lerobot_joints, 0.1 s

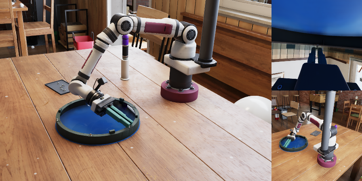R joints 0 73 73 22 107 -5, 366 204 51, -45 83 -33, -88 -47 0, 6. Camera 787 1018 585, -44 -80 -41, -88 47 3
{"j1.pos": -0.1, "j2.pos": 73.3, "j3.pos": 73.2, "j4.pos": 22.4, "j5.pos": 107.4, "j6.pos": -4.8, "grip.pos": 8}

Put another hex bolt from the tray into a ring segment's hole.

{"j1.pos": -0.1, "j2.pos": 73.3, "j3.pos": 73.2, "j4.pos": 22.5, "j5.pos": 107.2, "j6.pos": -4.8, "grip.pos": 0}
